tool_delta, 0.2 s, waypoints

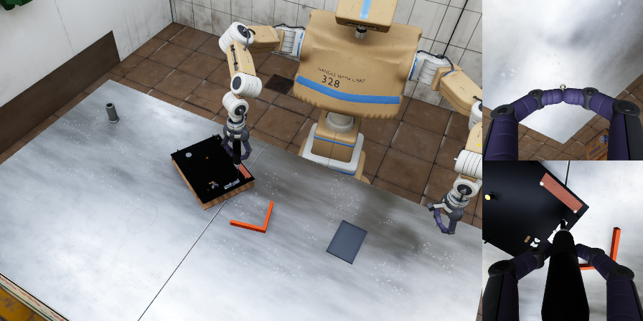R -19 1086 981, 1 100 -2, 92 -2 -39, 22, tips 0 -18 146, 0 20 146. L 660 1171 737, 0 100 0, -15 0 99, 0, tips 0 7 130, 0 -6 130. Base. Camera 1270, 0 75 66, 100 0 0

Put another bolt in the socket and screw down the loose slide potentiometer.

R499501500500500500485t500529485i500460477 L500500500500500500501t500496498i500509493 B500500500
